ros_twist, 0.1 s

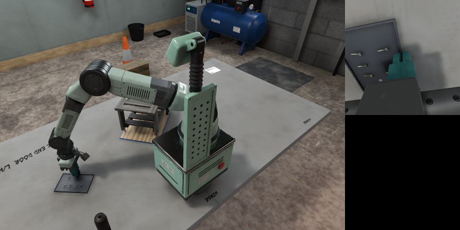R 339 401 775, 0 -2 -100, 74 -67 1, 3. Camera -491 473 1644, 63 -48 -61, -62 -79 -2

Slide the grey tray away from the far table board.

twist: {linear: {x: -0.023, y: 0.055, z: 0.000}, angular: {x: 0.02, y: -0.01, z: 0.03}}
gripper: {position: 0.000}
